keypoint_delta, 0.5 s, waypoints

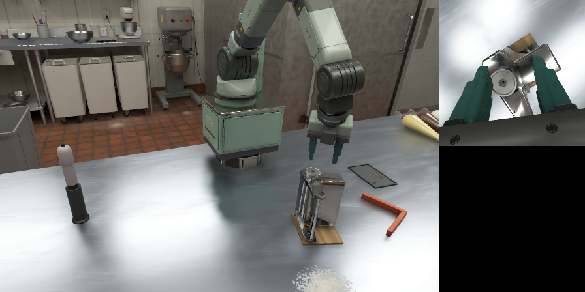R 276 357 679, 10 95 29, 94 1 -34, 48. Camera 579, 1 44 90, 100 -1 0

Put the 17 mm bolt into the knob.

R515485508501500501501500501
